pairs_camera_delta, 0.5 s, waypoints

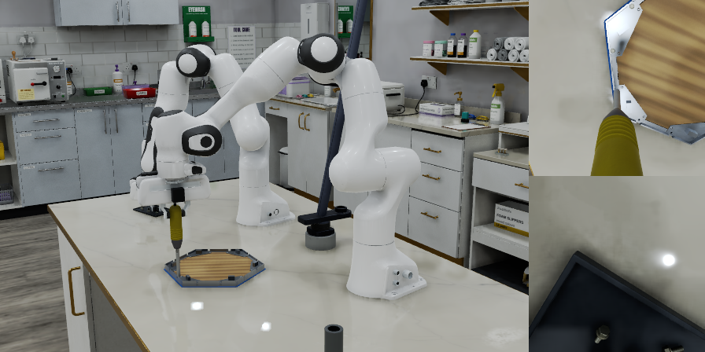R -425 128 2478, 2 97 23, -99 -2 16, 7. L -249 104 1754, 1 97 24, 93 -10 36, 34. Camera 707, -2 -97 -23

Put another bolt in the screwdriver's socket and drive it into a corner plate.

R: position x=+0 y=-6 z=-2 grip=+8 | L: position x=+0 y=-1 z=+0 rotation rx=-0.1 ry=-0.2 rz=+0.2 grip=-6
